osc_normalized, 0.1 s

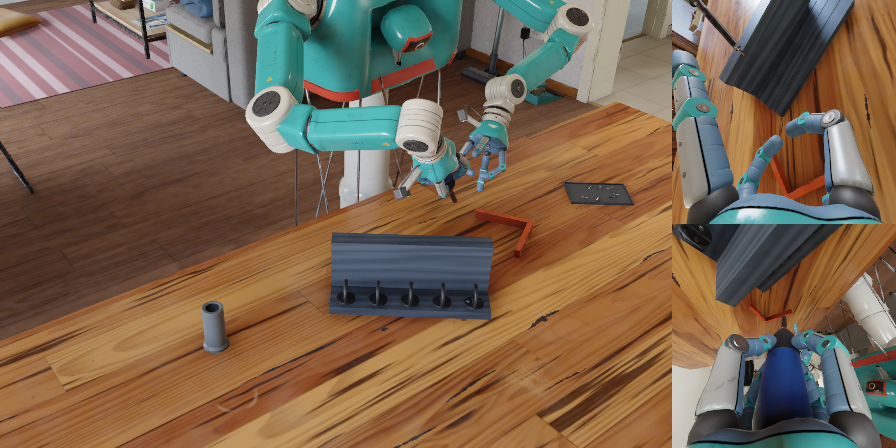R 476 -285 1016, -21 61 -76, -65 49 58, 28, tips 0 -20 123, 20 0 122, 0 21 123, -22 0 122. L 399 -70 904, 27 -72 -64, -92 -39 6, 10, tips 0 12 111, 96 0 109, 0 -11 111, -96 0 109. Base. Camera 1240 -1269 1702, -62 57 -54, 68 73 0

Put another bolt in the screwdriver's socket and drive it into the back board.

[0.058, -0.072, 0.051, -0.189, -0.079, 0.013, 0.79, 0.000, 0.000, 0.000, 0.000, 0.000, 0.000, 0.000, 0.000, 0.000, 0.000, 0.000, 0.000, 0.018, 0.108, -0.024, 0.007, 0.178, 0.156, 0.92, 0.000, -0.019, -0.015, 0.000, 0.000, 0.000, 0.000, 0.025, -0.018, 0.000, 0.000, 0.000, 0.000, 0.000, 0.000]
